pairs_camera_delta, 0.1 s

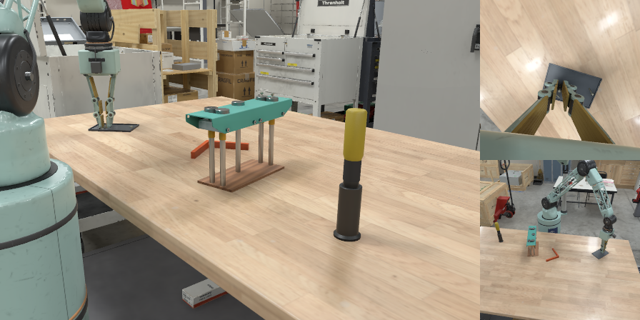R -468 -135 1599, 0 96 30, 100 -1 4, 13. Base. Camera 371, 0 -96 -30

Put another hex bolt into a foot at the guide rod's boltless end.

position x=+1 y=+0 z=+0 grip=-7 | base forward=+0 left=+0 turn_left=+0.0
